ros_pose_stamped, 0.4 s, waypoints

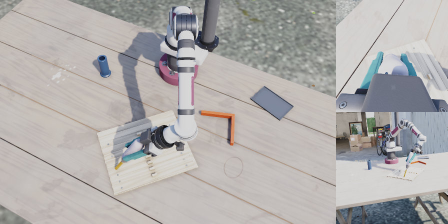R 499 62 149, 30 -67 -68, -92 -40 -1, 36. Camera 862 392 1091, -49 -25 -83, -46 89 0
pose: {position: {x: 0.4987, y: 0.0619, z: 0.1491}, orientation: {x: 0.765, y: -0.505, z: 0.337, w: 0.217}}
gripper: {position: 0.0358}

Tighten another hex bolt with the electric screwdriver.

pose: {position: {x: 0.4960, y: 0.0309, z: 0.1708}, orientation: {x: 0.790, y: -0.521, z: 0.270, w: 0.175}}
gripper: {position: 0.0258}
